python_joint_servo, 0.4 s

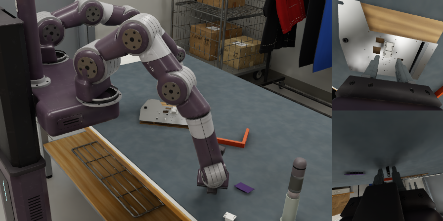R joints 56 54 73 34 63 51 24, 367 -372 24, 49 50 -71, -71 70 0, 26. L joints -7 72 22 41 1 45 -130, 580 122 74, -1 -1 -100, 70 -72 0, 46. Torso joints 797. Base. Camera -415 -1152 845, 53 72 -45, 81 -59 2
right.servo_j([0.980, 0.945, 1.279, 0.589, 1.093, 0.895, 0.416])
right.gripper.move(0.026)
left.servo_j([-0.120, 1.251, 0.382, 0.724, 0.020, 0.782, -2.264])
left.gripper.move(0.046)
torso.move(0.797)
base.move(0.000, 0.000, 0.000)

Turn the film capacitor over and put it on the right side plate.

right.servo_j([0.974, 0.970, 1.267, 0.578, 1.096, 0.894, 0.419])
right.gripper.move(0.017)
